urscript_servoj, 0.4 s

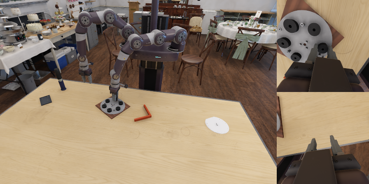R joints 63 49 32 89 -2 9 -57, 222 -512 113, -1 0 -100, -5 -100 0, 48. L joints -60 93 -9 69 4 24 -38, 298 -242 35, 1 -7 -100, -100 8 -1, 35. Torso joints 844. Base. Camera 1168 115 782, -79 -15 -59, -20 98 2
servoj([1.0987, 0.8610, 0.5608, 1.5586, -0.0377, 0.1656, -1.0003]) # right
rq_move(125) # right
servoj([-1.0487, 1.6191, -0.1642, 1.2079, 0.0753, 0.4208, -0.6597]) # left
rq_move(160) # left
set_torso([0.844])
set_base([0.000, 0.000, 0.0000])

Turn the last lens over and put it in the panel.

servoj([-1.0436, 1.6285, -0.1585, 1.2055, 0.1008, 0.3992, -0.6907]) # left
rq_move(181) # left
